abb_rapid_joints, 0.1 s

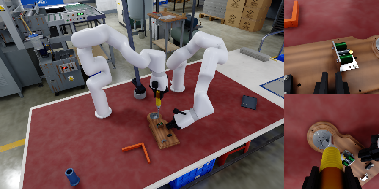R joints 22 -10 31 129 5 60 106, 307 8 213, 1 -1 -100, 84 55 0, 34. L joints -16 38 35 124 58 51 -145, 431 24 40, -30 -83 -47, -94 34 0, 10. Camera 1057 -404 858, -74 30 -60, 41 91 -6
T_ROB_R: MoveAbsJ [22.1,-10.1,30.6,128.9,5.2,59.9,106.3], vmax, fine, tool0;
T_ROB_R: g_MoveTo 33.6;
T_ROB_L: MoveAbsJ [-16.2,37.6,35.2,123.8,58.4,50.6,-144.9], vmax, fine, tool0;
T_ROB_L: g_MoveTo 9.7;

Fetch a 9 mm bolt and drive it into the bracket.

T_ROB_R: MoveAbsJ [22.0,-11.0,30.2,126.2,5.4,63.6,105.7], vmax, fine, tool0;
T_ROB_R: g_MoveTo 20.7;
T_ROB_L: MoveAbsJ [-16.1,37.7,35.1,123.9,58.4,50.3,-144.9], vmax, fine, tool0;
T_ROB_L: g_MoveTo 10.0;
